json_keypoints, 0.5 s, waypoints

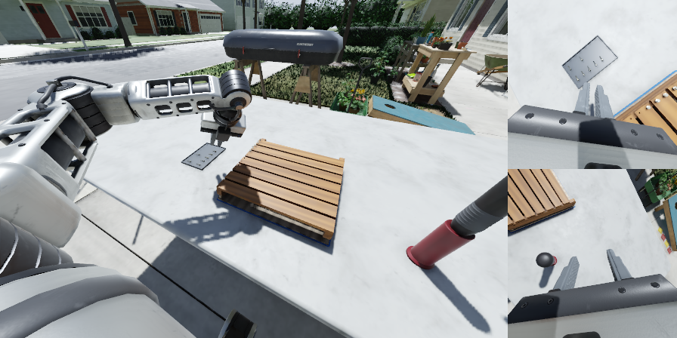R 490 -245 301, 56 26 -79, 82 -31 48, 52. L 473 363 106, 19 53 -83, 64 -70 -30, 11. Base. Head 28 40. Camera 115 40 386, 68 36 -64, 47 -88 0
{"right": {"points": [422.4, -276.8, 395.0, 460.2, -234.1, 283.4, 519.3, -256.4, 318.2]}, "left": {"points": [450.3, 299.6, 205.5, 482.7, 351.8, 101.2, 462.5, 373.8, 110.7]}, "base": [0.0, 0.0, 0.000], "head": [0.489, 0.700]}

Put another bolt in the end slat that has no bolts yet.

{"left": {"points": [457.5, 307.7, 159.8, 483.0, 381.3, 67.2, 452.9, 389.6, 70.8]}, "head": [0.487, 0.700]}
